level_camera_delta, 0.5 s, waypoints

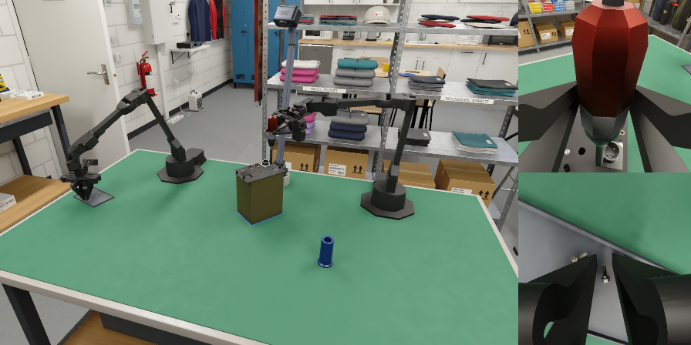R -715 732 1209, 0 100 1, -100 0 8, 12. L 48 425 1165, -74 31 -59, -63 -2 78, 33. Camera 1507, 0 45 89, 100 0 0

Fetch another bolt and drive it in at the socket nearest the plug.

R502499501500500500488 L501500500500500500490
